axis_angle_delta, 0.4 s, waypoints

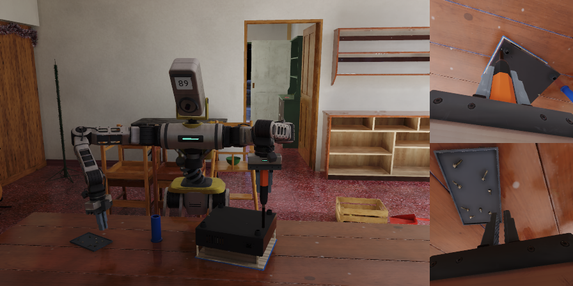R 396 -325 57, 3 12 -99, -96 29 1, 10. L 545 320 288, 0 1 -100, 2 -100 -1, 27. Base. Camera 1741 262 702, -97 -9 -21, -9 100 -1

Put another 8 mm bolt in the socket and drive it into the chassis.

right position: 0.9 -2.8 -1.7; rotation: -0.37 0.15 -0.92 17.7
left position: 0.0 0.0 0.1; rotation: -0.99 0.10 -0.12 0.1; gripper: 0.8
base: 0.0 0.0 0.0
